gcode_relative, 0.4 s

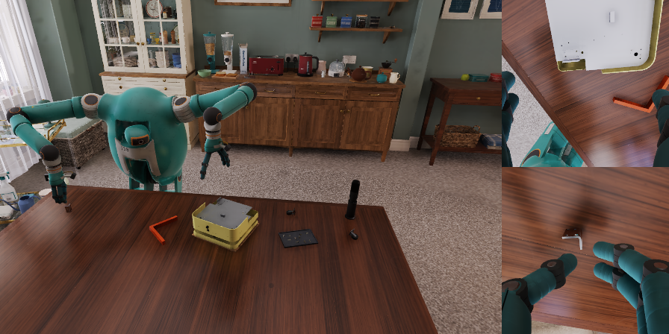R 355 -279 82, 0 0 -100, 95 30 0, 15, tips 0 -17 146, 12 16 147, -12 15 147. L 332 441 272, 0 0 -100, 87 -50 0, 126, tips 0 75 145, 12 -74 147, -12 -74 147. Base. Camera 1554 722 922, -88 -9 -46, -11 99 1

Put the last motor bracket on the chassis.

T1 G91 G1 X-0.6 Y0.1 Z-7.2 A0.0 B0.0 C0.3 S15.5
